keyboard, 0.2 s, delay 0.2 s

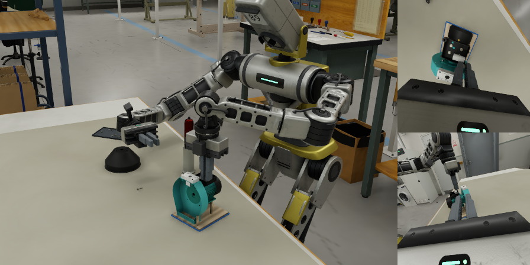R -137 551 1264, 54 -3 -84, -84 0 -54, 10. L 25 580 1105, 0 100 0, 79 0 -61, 6. Base. Camera 724, 0 38 93, 100 -1 0

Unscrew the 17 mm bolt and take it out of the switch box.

L> q20 x3
